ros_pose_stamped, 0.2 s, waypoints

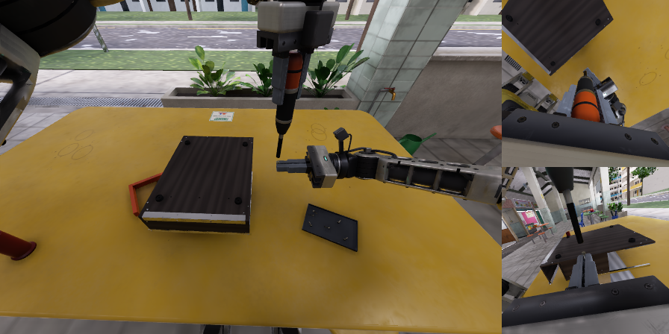R 431 -79 173, 5 100 -7, 100 -5 -1, 2. L 433 -66 358, 0 0 -100, 58 -81 0, 34. Base. Head 0 45. Camera 121 0 481, 71 0 -71, 0 -100 0
right_pose: {position: {x: 0.4314, y: -0.0787, z: 0.1726}, orientation: {x: -0.531, y: -0.502, z: -0.493, w: 0.472}}
right_gripper: {position: 0.0018}
left_pose: {position: {x: 0.4332, y: -0.0664, z: 0.3577}, orientation: {x: -0.953, y: -0.304, z: 0.000, w: 0.000}}
left_gripper: {position: 0.0339}
base: {forward: 0.0000, left: 0.0000, turn_left: 0.000}
head: {pan: 0.000, tilt: 0.787}

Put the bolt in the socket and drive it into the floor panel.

right_pose: {position: {x: 0.4315, y: -0.0782, z: 0.1786}, orientation: {x: -0.531, y: -0.502, z: -0.493, w: 0.472}}
right_gripper: {position: 0.0000}
left_pose: {position: {x: 0.4330, y: -0.0664, z: 0.3589}, orientation: {x: -0.953, y: -0.304, z: 0.000, w: 0.000}}
left_gripper: {position: 0.0238}
base: {forward: -0.0002, left: 0.0000, turn_left: 0.000}
head: {pan: 0.003, tilt: 0.787}
